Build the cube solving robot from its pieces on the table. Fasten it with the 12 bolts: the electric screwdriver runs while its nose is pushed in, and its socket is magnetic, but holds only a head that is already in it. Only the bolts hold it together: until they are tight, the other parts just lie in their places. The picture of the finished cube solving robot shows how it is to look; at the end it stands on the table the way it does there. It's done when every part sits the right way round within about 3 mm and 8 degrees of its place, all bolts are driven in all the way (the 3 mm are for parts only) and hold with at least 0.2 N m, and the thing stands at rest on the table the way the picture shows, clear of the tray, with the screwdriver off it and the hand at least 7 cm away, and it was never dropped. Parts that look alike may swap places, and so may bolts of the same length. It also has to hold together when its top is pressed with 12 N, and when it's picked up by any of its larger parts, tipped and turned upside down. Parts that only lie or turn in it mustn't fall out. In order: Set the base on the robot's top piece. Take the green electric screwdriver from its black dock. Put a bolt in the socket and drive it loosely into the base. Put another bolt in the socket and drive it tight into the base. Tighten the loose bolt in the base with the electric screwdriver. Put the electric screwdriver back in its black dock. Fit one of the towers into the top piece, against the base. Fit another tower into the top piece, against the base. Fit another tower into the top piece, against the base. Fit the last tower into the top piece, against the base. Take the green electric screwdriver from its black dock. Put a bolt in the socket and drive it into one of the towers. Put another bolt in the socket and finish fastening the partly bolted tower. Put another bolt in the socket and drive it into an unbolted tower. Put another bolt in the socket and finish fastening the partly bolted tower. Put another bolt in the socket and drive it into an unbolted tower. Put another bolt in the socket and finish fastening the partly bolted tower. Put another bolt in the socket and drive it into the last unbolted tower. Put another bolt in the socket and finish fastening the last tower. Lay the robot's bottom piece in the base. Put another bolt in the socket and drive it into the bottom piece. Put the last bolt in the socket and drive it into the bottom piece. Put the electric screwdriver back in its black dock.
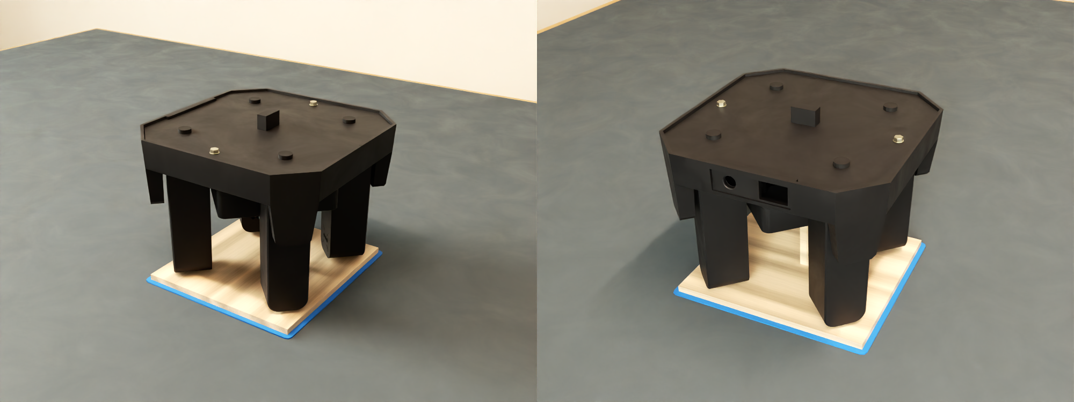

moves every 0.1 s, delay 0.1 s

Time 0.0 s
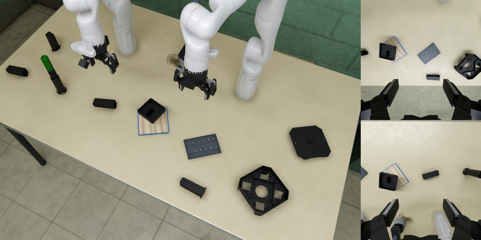C559 R429732453501600500411501545085e406637527 L515720413500600500590500456085e575631464

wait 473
L502497502
L506492505
L514487506500498500500
L523486505500494500490
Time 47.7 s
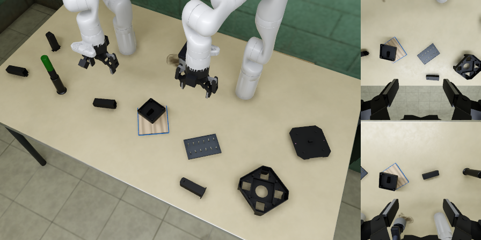C559 R429732453501600500411501545085e406638527 L519716415500600500591500458085e577631467

L532490497500489500500
L539496488501484500480
L541506478502479499500
L539514470501477499489
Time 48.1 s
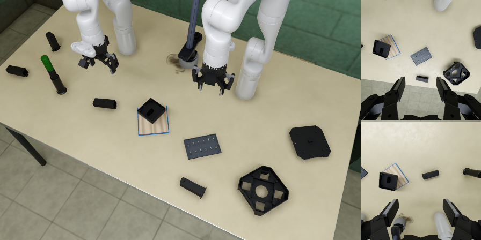C559 R429732453501600500411501545085e406638527 L535716409500600501599500483059e582630472

L537522465501476499500
L534524463501475499490
L532525462501475499500
L530526461500475499490
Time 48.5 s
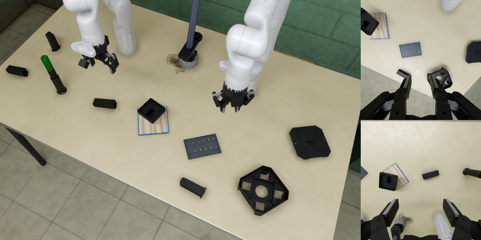C559 R429732453501600500411501545085e406637527 L549725395500600502599499515041e579631464

L528527461500475499500
L527528460500475499492
L526529459500475499500
L523529459500476499500
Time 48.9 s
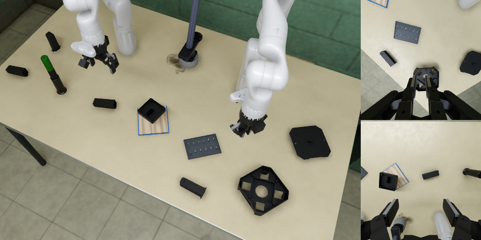C559 R429732453501600500411501545085e406637527 L561737378501600504586497551020e576635448

L521531460500476499500
L520531461500476498495
L519532461500475498500
L517533459499475498500
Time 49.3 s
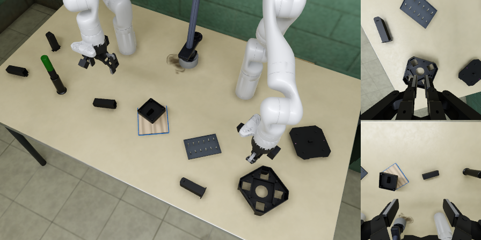C559 R429732453501600500411501545085e406637527 L569751361502600505562495579015e574643429

L517535459499477498500
L513536460500479499500
L511537460500483499500e494533458
L508538461499488499500
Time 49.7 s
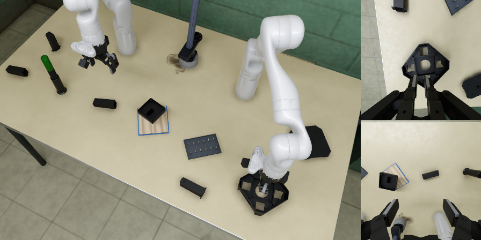C559 R429732453501600500411501545085e406637528 L576766343502600507534493594015e572656410

L503536465499494500500
L502533469
L499526477499500500500
L498519485
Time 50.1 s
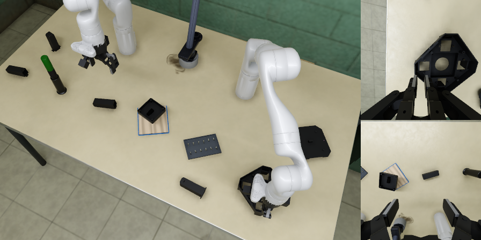C559 R429732453501600500411501545085e406637527 L577781330502600507528493596015e572670397

L499510492
L499504498
L499500500
hold
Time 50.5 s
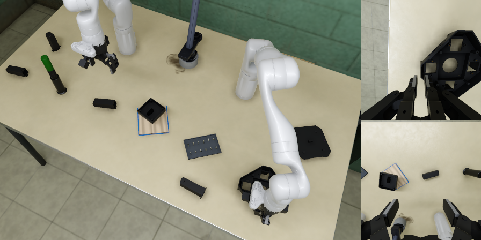C559 R429732453501600500411501545085e406637527 L577783328502600506528494596015e572672395

hold
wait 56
L500501500
L500503500
L499506500
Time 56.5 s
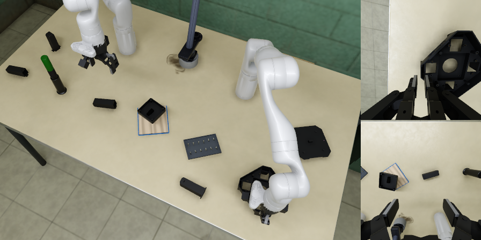C559 R429732453501600500411501545085e406638527 L577784328502600506528494596015e571672395

L499511501
L499514501
L500517502
L500515502
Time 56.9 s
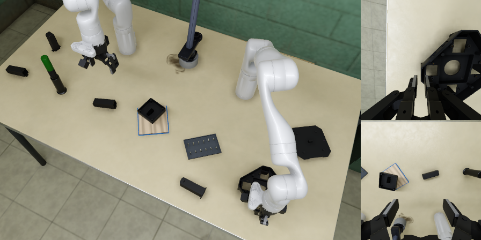C559 R429732453501600500411501545085e406638527 L577788329502600506528494596015e571674394

L500513501
L500509500
L500505501
L500502501
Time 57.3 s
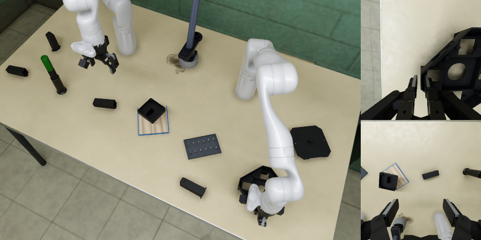C559 R429732453501600500411501545085e406637527 L577794329502600506528494596015e571675393

hold
hold
L500500500500500500485
hold
hold
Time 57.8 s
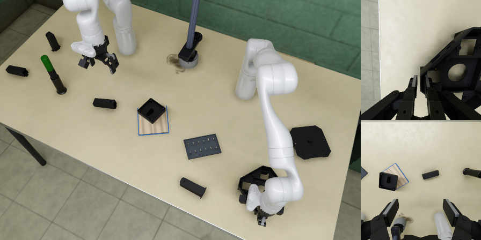C559 R429732453501600500411501545085e406638527 L577794329502600506528494596009e571675393

hold
hold
hold
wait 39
R499498500 L500498500
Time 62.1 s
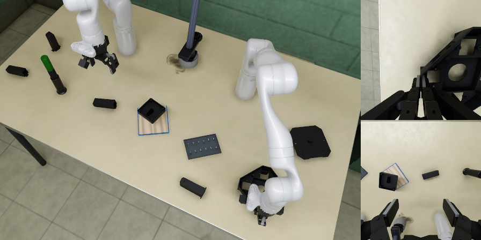C559 R429732453501600500411501545085e406638527 L577794329502600506528494596002e571675393

R496494502500501500500 L499494500
R491489504500504502500 L497487501
R485485507501509504500 L493478505
R477483511501516506491 L487472510
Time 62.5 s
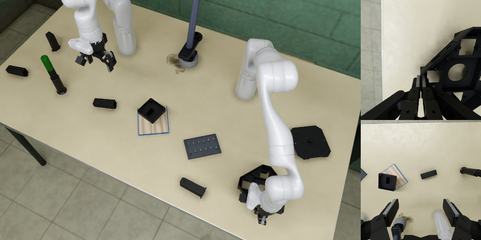C559 R425728455498600500414498551085e408636530 L575789330502600506528494596002e571672395

R469487515501522508500 L480469514501501500500e487480519
R465492518500525510485 L474470520501502500500
R462498519499527511500 L468474525501503500500
R462501518498528511495 L465477527500504499500
